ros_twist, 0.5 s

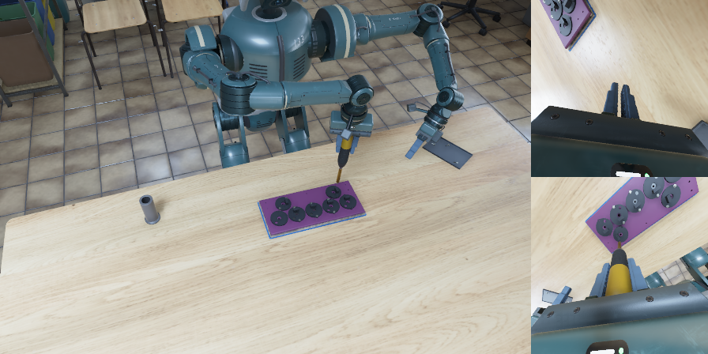R 387 120 208, -1 1 -100, -42 -91 -1, 30. L 373 383 83, 17 -49 -85, -57 66 -49, 7. Base. Camera 1074 -352 1031, -61 20 -77, 31 95 1

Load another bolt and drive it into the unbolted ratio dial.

right_twist: {linear: {x: -0.001, y: 0.000, z: -0.004}, angular: {x: 0.00, y: 0.00, z: 0.00}}
right_gripper: {position: 0.000}
left_twist: {linear: {x: -0.032, y: 0.125, z: -0.024}, angular: {x: 0.54, y: -0.51, z: -1.43}}
left_gripper: {position: 0.009}
cmd_vel: {linear: {x: 0.000, y: 0.000}, angular: {z: 0.000}}
